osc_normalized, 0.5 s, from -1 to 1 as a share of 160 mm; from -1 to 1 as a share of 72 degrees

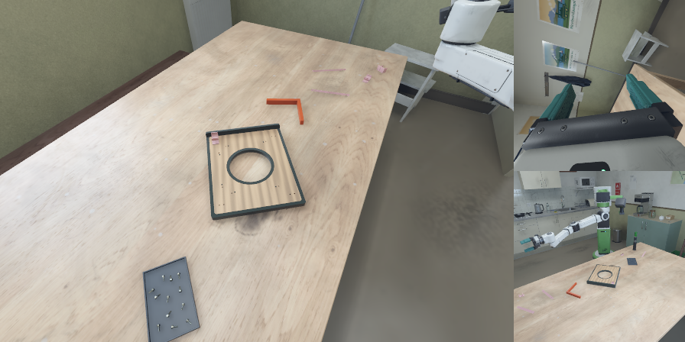R 948 -655 337, 58 -80 -13, -43 -17 -89, 94. Base. Head -25 52. Camera 510 163 548, 56 -26 -79, -42 -91 0

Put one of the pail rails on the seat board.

[0.140, 0.183, 0.108, -0.070, 0.058, 0.324, -1.00, 0.000, 0.000, 0.000, 0.000, 0.000]
